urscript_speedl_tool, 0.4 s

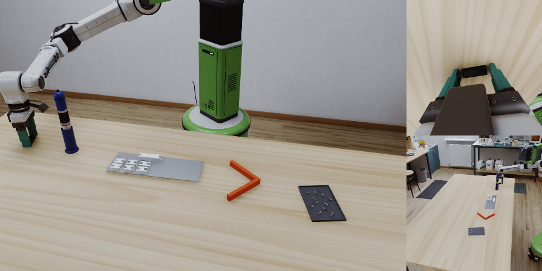R -652 704 1115, 0 100 0, -10 0 99, 69. Base. Camera 721, 0 53 85, 100 0 0

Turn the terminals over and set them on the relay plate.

speedl(in_tool([0.000, 0.000, 0.002, 0.00, 0.00, 0.00]), a=5)
rq_move(133)
set_base([0.000, 0.000, 0.000])
